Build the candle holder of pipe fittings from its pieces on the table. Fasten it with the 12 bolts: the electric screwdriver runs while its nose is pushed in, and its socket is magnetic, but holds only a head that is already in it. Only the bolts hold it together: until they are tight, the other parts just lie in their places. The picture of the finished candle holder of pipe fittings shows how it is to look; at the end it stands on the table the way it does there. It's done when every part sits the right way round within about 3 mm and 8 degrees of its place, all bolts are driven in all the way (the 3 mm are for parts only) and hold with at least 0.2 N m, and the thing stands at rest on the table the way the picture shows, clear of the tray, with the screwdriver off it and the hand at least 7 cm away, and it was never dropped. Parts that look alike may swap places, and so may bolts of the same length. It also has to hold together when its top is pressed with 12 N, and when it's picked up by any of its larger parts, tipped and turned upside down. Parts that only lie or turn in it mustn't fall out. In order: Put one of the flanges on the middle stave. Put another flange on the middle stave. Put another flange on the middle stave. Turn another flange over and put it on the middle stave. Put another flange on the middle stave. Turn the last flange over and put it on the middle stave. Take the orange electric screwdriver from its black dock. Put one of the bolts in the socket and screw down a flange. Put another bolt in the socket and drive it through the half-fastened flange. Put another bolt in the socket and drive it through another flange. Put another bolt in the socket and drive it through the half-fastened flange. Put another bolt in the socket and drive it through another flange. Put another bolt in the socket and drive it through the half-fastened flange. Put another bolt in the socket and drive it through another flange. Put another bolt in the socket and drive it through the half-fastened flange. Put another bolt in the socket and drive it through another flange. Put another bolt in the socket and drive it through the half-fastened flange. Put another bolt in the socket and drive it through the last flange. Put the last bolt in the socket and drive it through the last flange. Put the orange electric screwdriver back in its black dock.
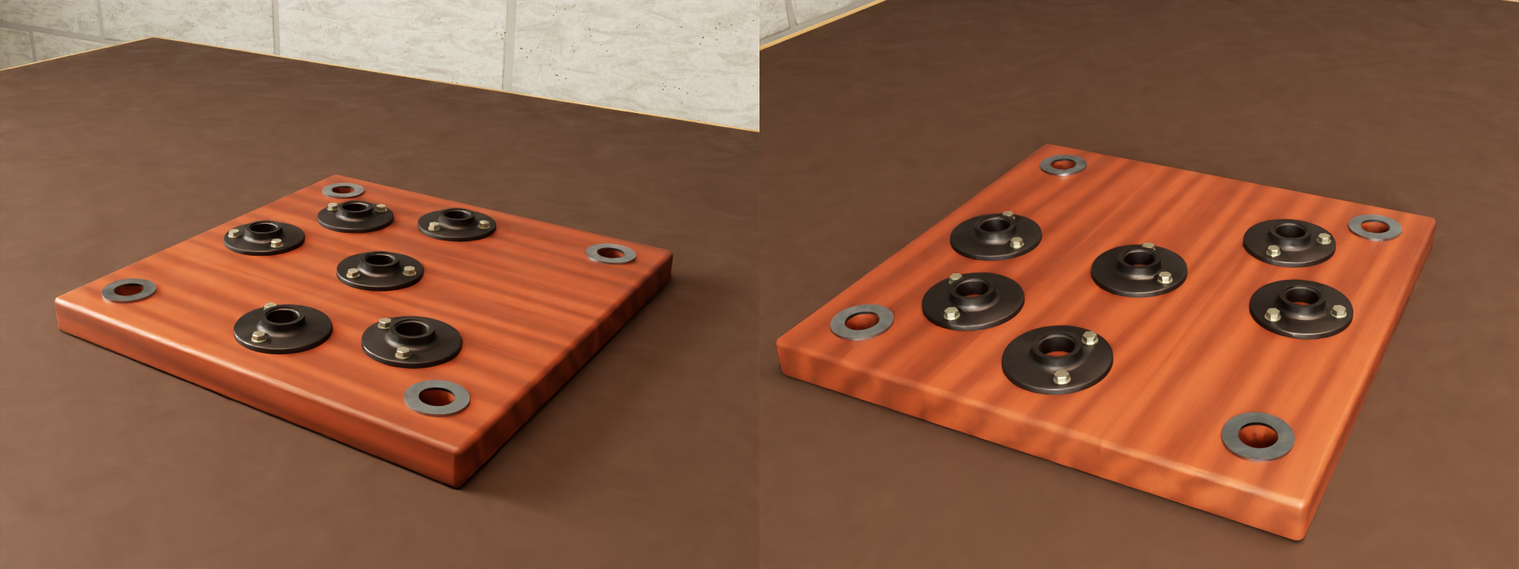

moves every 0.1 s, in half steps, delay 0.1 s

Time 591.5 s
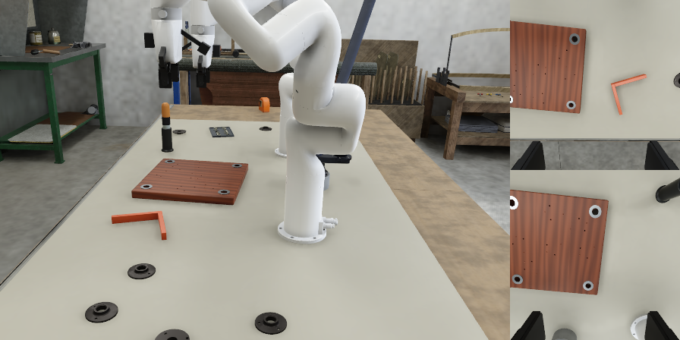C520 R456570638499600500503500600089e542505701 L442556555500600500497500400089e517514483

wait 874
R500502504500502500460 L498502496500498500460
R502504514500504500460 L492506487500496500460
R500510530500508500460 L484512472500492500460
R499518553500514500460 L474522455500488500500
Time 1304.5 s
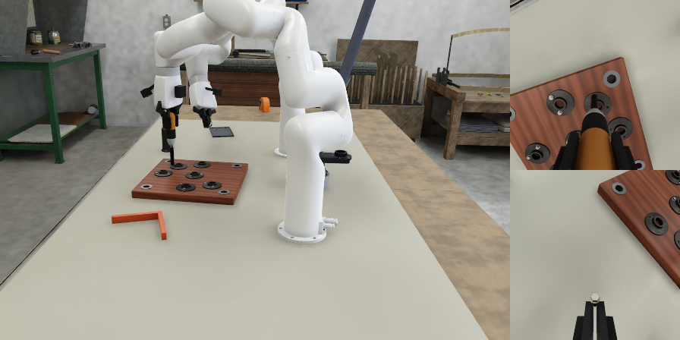C520 R453616689524581447427479435003e505516657 L429600626500600501544499590031e505515555

R493488414483524476500
R492486418483524478500 L502516498
R490486419483524478500e501502496
R492486416483524476500
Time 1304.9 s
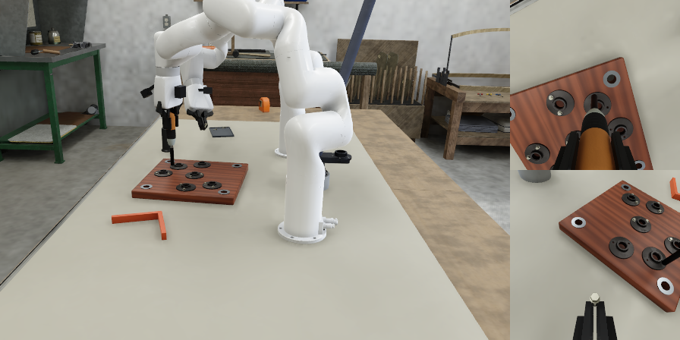C520 R451613671526570433414485451003e506516656 L429601626500600501544499590031e505516555

R494488418483522478500 L503516496
R493490426484520482500
R492492435486518482500e503502496 L501516496
R492492453490514487500 L502518498
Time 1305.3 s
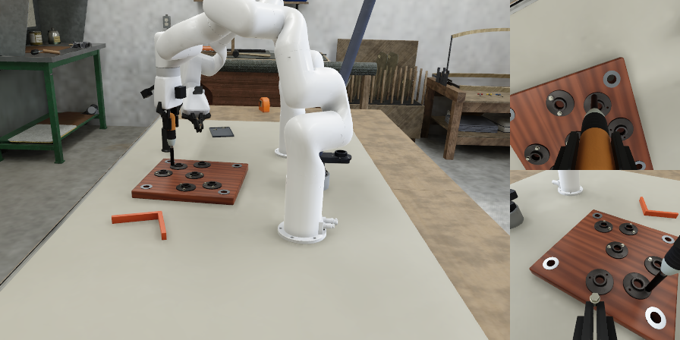C520 R449610653525556421406496467003e507516655 L430601626500600502544499590031e506515555

R496490470493510493500
R498486486496506497500
R500488496
R498494500
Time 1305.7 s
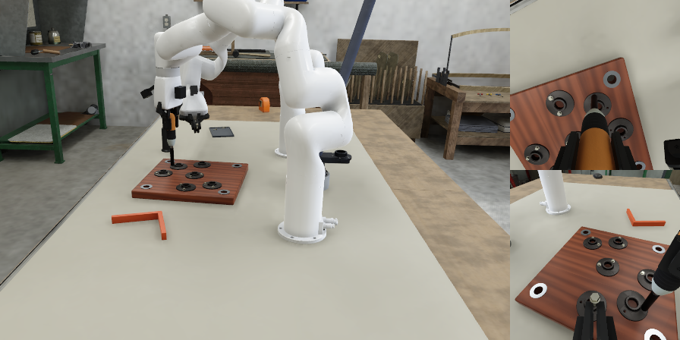C520 R448608645522550416403501475003e508515655 L429601626500600501544499590031e505515555

R500498500 L504512498
L502504498
L502498500
R500500500 L500494500
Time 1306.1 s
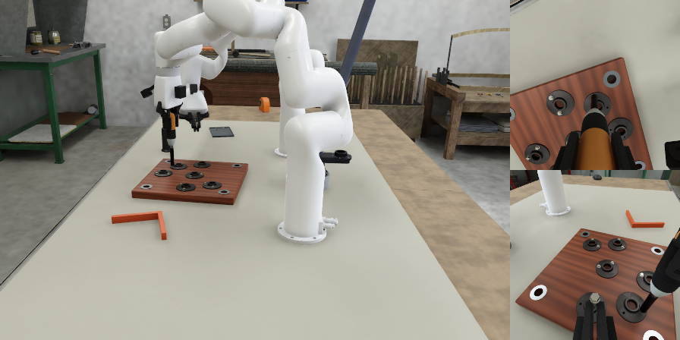C520 R448607645522550416403501475003e509515655 L430600626500600501544499590031e506515555

L500490500
L500480500
L500468500
L498466500
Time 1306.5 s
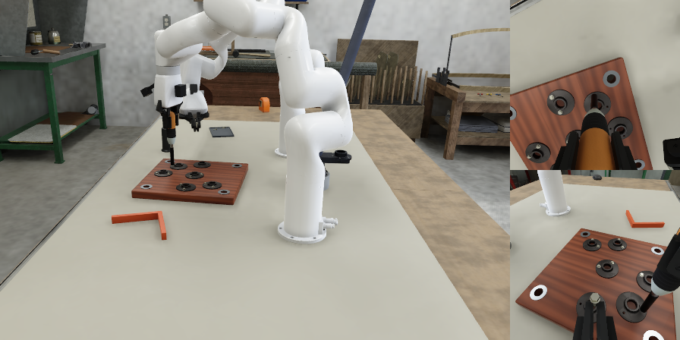C520 R448607645522550416403501475003e509515655 L430599626500600501544499590031e506515554

L500476498
L500482498
L498486500
L500494500
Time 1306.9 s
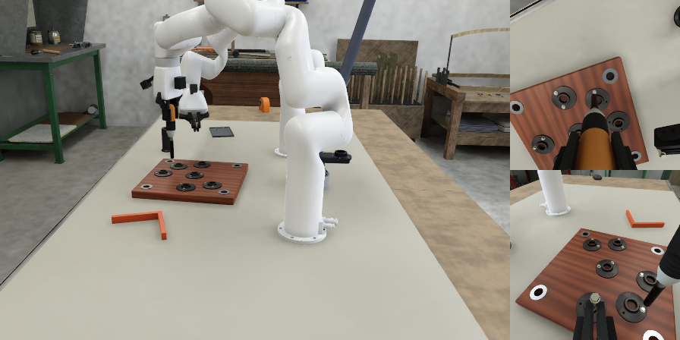C520 R448607645522550416403501475003e509515655 L430593626500600501544499590031e506514553

hold
hold
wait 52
L500496500
L498484500
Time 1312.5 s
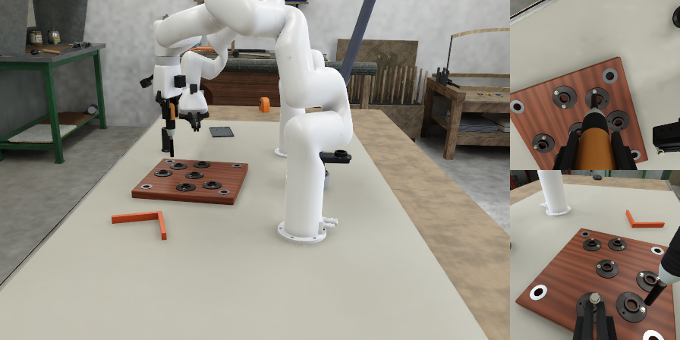C520 R448607645522550416403501475003e509515655 L430592626500600501544499590031e506514553

L500466502
L509444509500502500500
L522428517500506500500
L538416528500512500500
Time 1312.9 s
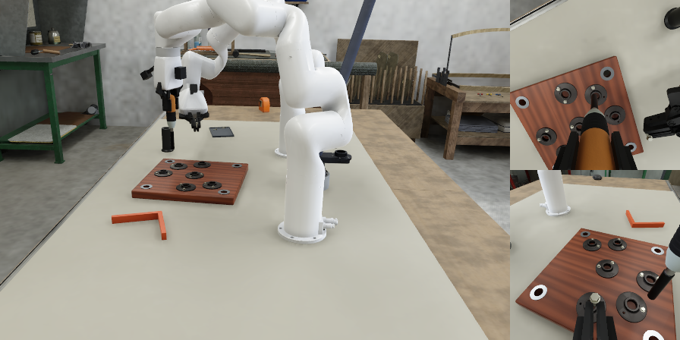C520 R448607645522550416403501475003e509515655 L431584627500600501545499589031e507514553

L547416534500514502500
L553422540500514500500
L554430544500516500500
L549448538498514500500
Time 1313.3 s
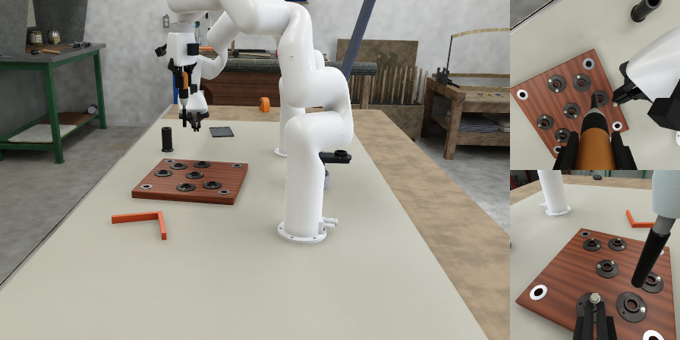C520 R448607645522550416403501475003e509515655 L441566635500600502554499584031e509513553

L544472533498510500500
L531498520
L515508510
hold
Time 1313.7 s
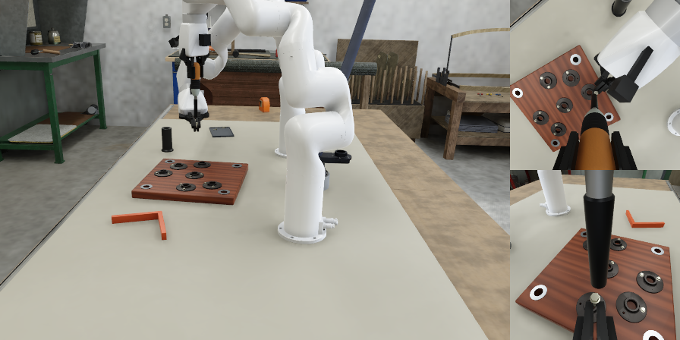C520 R448607645522550416403501475003e509515655 L449562641499600501559500581031e510514555

L502502502
hold
hold
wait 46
R500496498498500500500
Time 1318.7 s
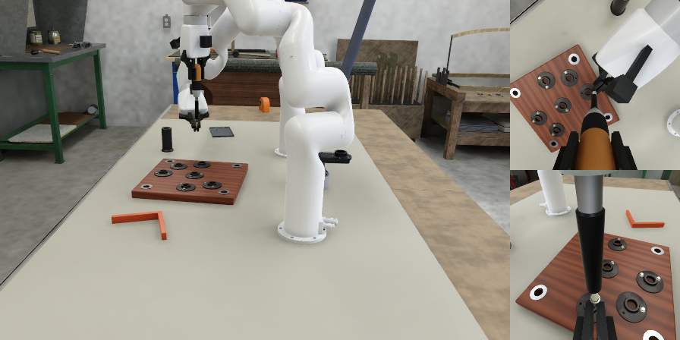C520 R448607645522550416403501475003e509515655 L450562641499600501559500581031e511514555

R502492498496498500500
R502490498496496499500
R502488500496498499500
R500490500
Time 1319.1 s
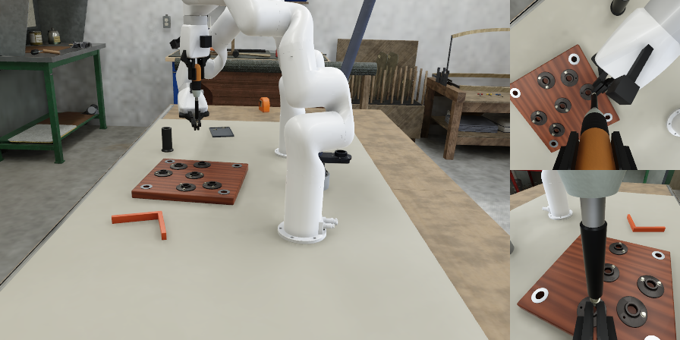C520 R449606645524548415404501473003e508515656 L450562641499600501559500581031e511514555

R498492500
R500494498
R500494500
R500494500
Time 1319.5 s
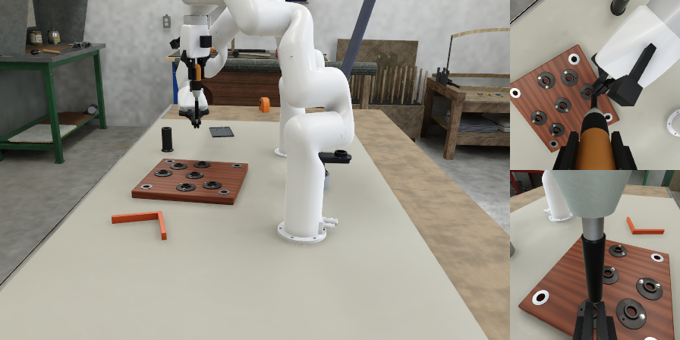C520 R448604645524547415404500474003e509514657 L450562641499600501559500581031e511514555

R500494500
hold
hold
hold
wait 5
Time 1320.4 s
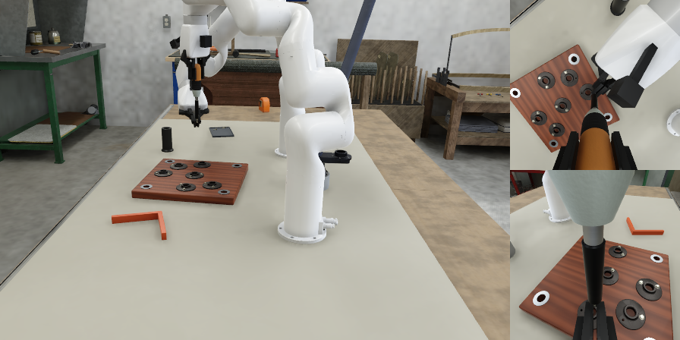C520 R448603645524547415404500473003e510514657 L450562641499600501559500581031e511514555

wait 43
R500500500498500500514
R500500500498500500505e495506493
hold
hold
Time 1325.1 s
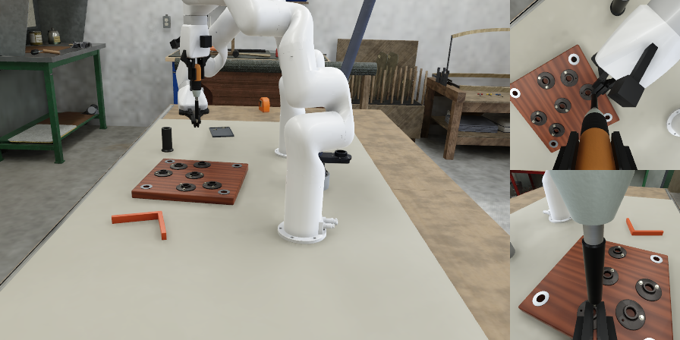C520 R448603645524547415404500473007e509514656 L450563641499600501559500581031e511514555

hold
hold
R499500506
R496500515
R492502535502498502500 L498494498
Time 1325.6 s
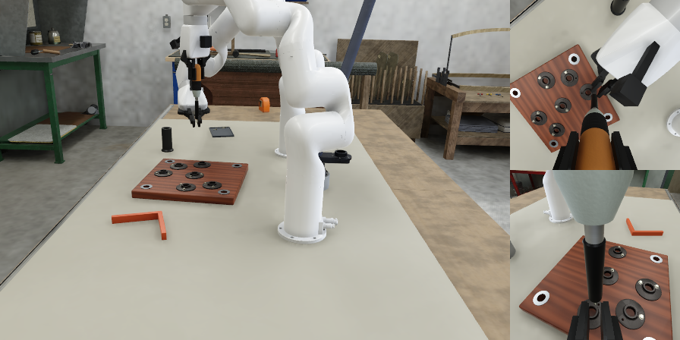C520 R448603646524547415404500473011e509514656 L450563641499600501559500581031e511514555

R492504562505494505500 L495486495
R494506577507488511507 L486496488
R498510579510480517500e471512508 L477526479
R501514574513476523500 L470558471500500498500
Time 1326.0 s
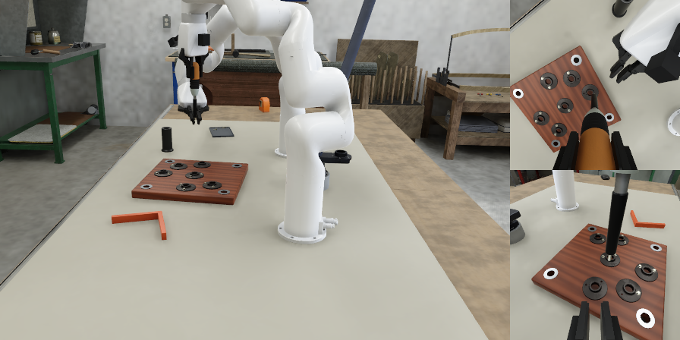C520 R447604660526552418406495467011e503516659 L448562639499600501559500581031e511513554

R503516572513476525500 L468570470
R505514570513476523500 L470568471e503496492
R507514572515476524500 L472570473
R505514570515476524500e500500500 L482564482
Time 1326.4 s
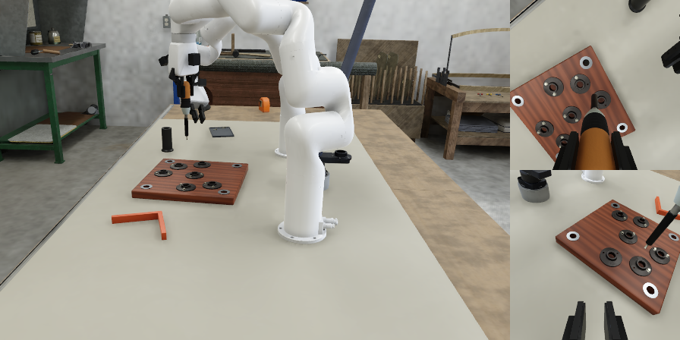C520 R448607676529564429415483450018e500517661 L441578633500600501559499581031e510512552

R503514570515474524500 L486552488
R502516568515474524500 L493544493
R505518570515476524500e502498500 L498542496
R507518570515476524500 L502538498
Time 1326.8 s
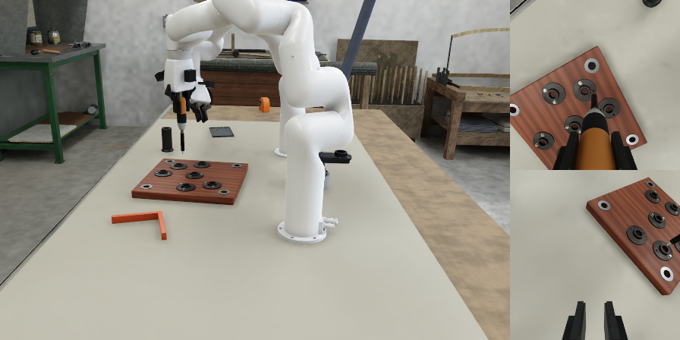C520 R449611691528577443431475432018e500516662 L438589630500600501559499581031e510513552

R505518570515476524500 L502526498
R503516570515476524500 L500514500
R502514568515478522500e504498501
R499514571515476524500
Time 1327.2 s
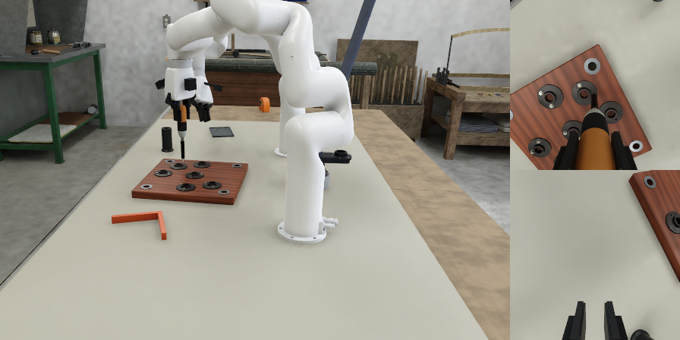C520 R450614707522587456449472418018e501515663 L438595630500600501559499581031e509513552

R501518572515476524500
R500516568515478524500 L500498500
R498514567515476524500e505496505
R499514571515476526500
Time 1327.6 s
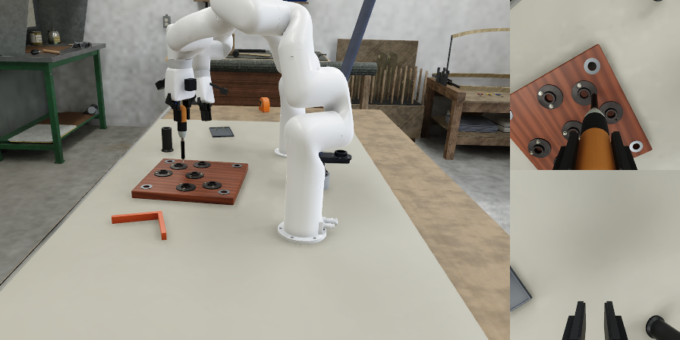C520 R450618722513594469471474408018e501514665 L438595630500600501559499581031e509513553

R501516570515476526500
R503516570515478524500
R503514570515478524500e503492526
R505514572515476524500
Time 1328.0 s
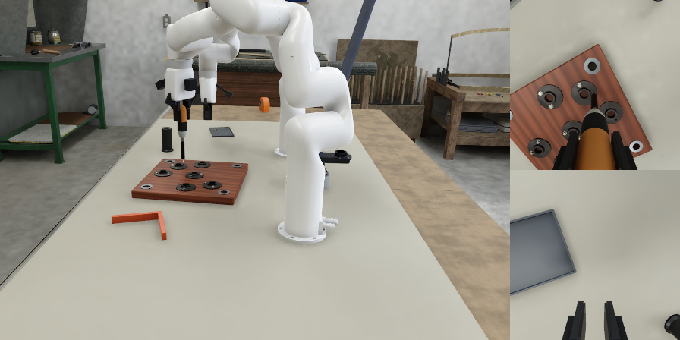C520 R450621738499598481492481402018e502513669 L438595630500600501559499581031e509513552

R505512570515476526500
R505514570513476527500
R502514568513476527500
R502518562513478525500e495500541
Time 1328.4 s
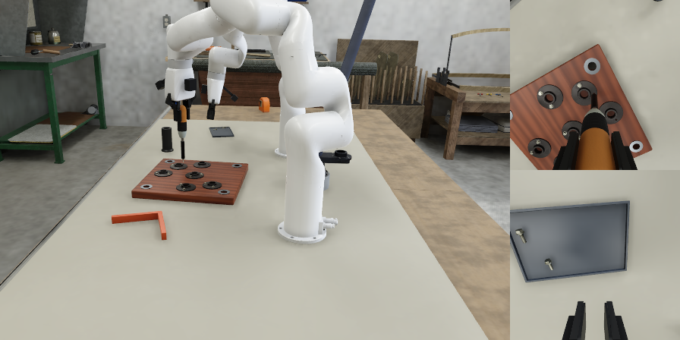C520 R452624754484598489514491401018e504510679 L438595630500600501559499581031e509513552

R501524556513482521500
R499532542510486515500
R499538526505494509500
R497540508503498506500
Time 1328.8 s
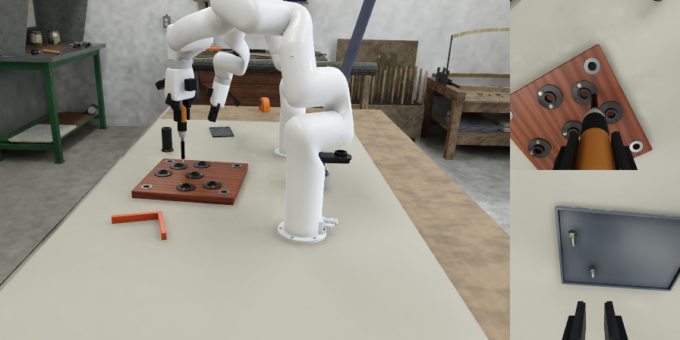C520 R452630765473596494527502404018e500512687 L438595630500600501559499581031e509513552

R500534500
R500522498
hold
R500502498
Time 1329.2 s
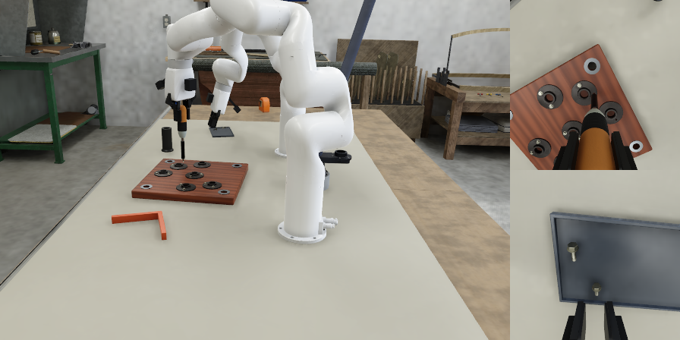C520 R452636766471596495528503404018e495515689 L438595630500600501559499581031e509513553

hold
hold
R498500500
hold
hold
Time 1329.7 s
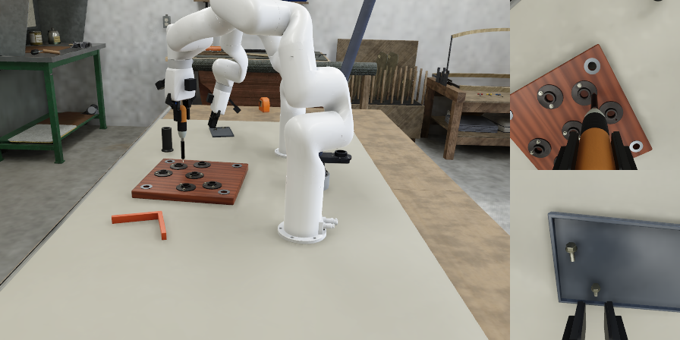C520 R452636766471596495527503404018e495515689 L438595630500600501559499581031e509513553

hold
hold
hold
hold
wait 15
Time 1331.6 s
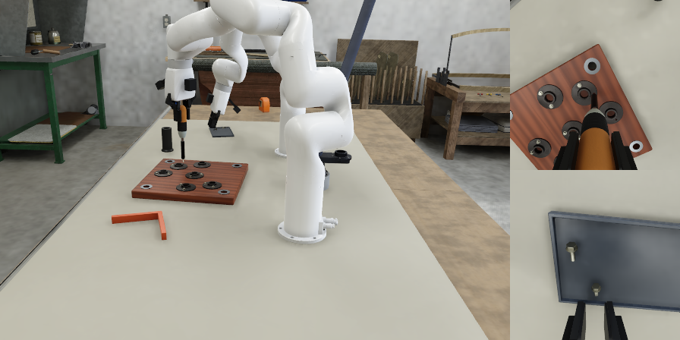C520 R452636766471596495527503404018e495515689 L438595630500600501559499581031e509513553

hold
hold
hold
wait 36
R500504500 L500500500
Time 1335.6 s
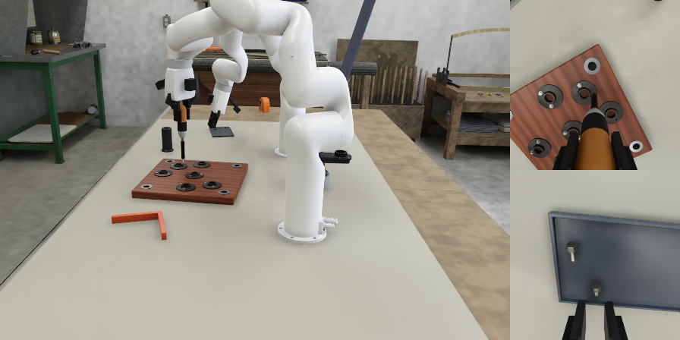C520 R452636766471596495527503404018e495515689 L438595630500600501559499581031e509513553

R502510500496498499500 L502506500
R502514500494496497500 L502508498
R500512500 L502506500
R500506500500500500490 L500502500
